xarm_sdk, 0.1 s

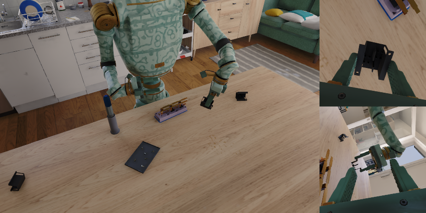R 309 -96 944, 34 94 7, 6 -10 99, 60. L 470 111 871, -16 -27 -95, -72 69 -7, 54. Base. Camera 1122 -447 1517, -71 31 -63, 44 90 -5
right.set_servo_cartesian([308.7, -95.8, 944.4, 85.7, -5.0, 160.6])
right.set_gripper_position(464)
left.set_servo_cartesian([470.2, 110.6, 871.4, -175.5, -17.8, -134.9])
left.set_gripper_position(414)
base.move(0.0, 0.0, 0.0)

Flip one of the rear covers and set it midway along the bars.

right.set_servo_cartesian([310.6, -85.2, 950.8, 84.9, 2.7, 162.2])
left.set_servo_cartesian([454.6, 106.0, 884.5, -175.5, -26.0, -129.9])
left.set_gripper_position(336)
base.move(0.0, 0.1, 0.0)
